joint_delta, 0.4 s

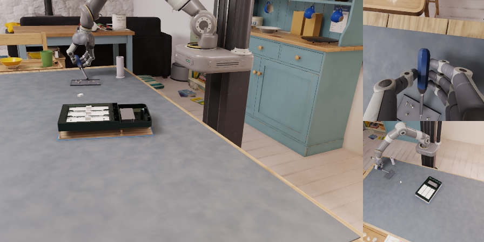R joints 22 45 -29 95 22 30 99, 544 -483 81, 19 -31 -93, -97 -18 -14, 21, tips 0 -24 175, 30 20 178, 0 20 178, -30 20 178. Torso joints 705. Base. Camera 809 1403 490, -40 -84 -37, -91 41 5

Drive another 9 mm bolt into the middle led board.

R502506505502507490499485t500517494i500489496m500490497r500488496 B500500500
